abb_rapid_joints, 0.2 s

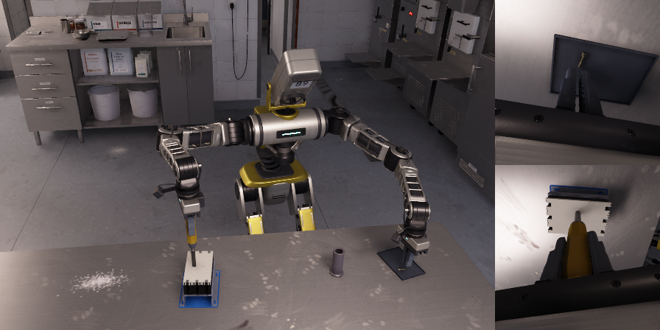R joints 118 60 -110 68 -79 99 95, 485 -453 1008, 0 0 -100, -100 -4 0, 28. L joints 77 29 -81 50 -100 85 -66, 589 261 801, 0 -1 -100, -100 -6 0, 7. Torso joints 343. Base. Camera 1625 -582 1864, -84 23 -49, 26 97 0
T_ROB_R: MoveAbsJ [117.8,59.6,-110.4,68.4,-78.9,98.8,94.7], vmax, fine, tool0;
T_ROB_R: g_MoveTo 27.8;
T_ROB_L: MoveAbsJ [77.2,28.5,-81.3,50.0,-99.8,84.7,-65.6], vmax, fine, tool0;
T_ROB_L: g_MoveTo 6.7;
Set_torso [343.3];
Set_base [0.0,0.0,0.0];

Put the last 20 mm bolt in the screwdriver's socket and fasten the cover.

T_ROB_R: MoveAbsJ [117.1,59.8,-110.5,68.8,-78.9,98.0,95.1], vmax, fine, tool0;
T_ROB_R: g_MoveTo 0.0;
T_ROB_L: MoveAbsJ [77.2,28.3,-81.3,49.7,-99.8,84.7,-65.7], vmax, fine, tool0;
T_ROB_L: g_MoveTo 8.3;
